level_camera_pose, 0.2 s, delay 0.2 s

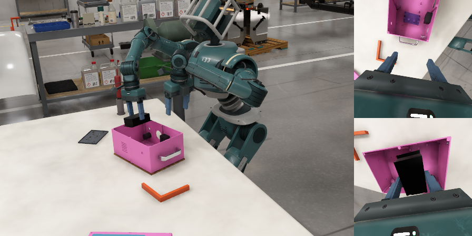R -205 645 1632, 9 99 -14, -71 16 68, 58. L -27 565 1490, -11 98 14, 77 -1 64, 77. Base. Camera 833, -2 38 93, 100 5 0
R449661658509599486429516568058 L493641623489598514577499564077 B500500500

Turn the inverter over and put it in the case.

R451665655499600499434501575048 L499641616500600500582500558077
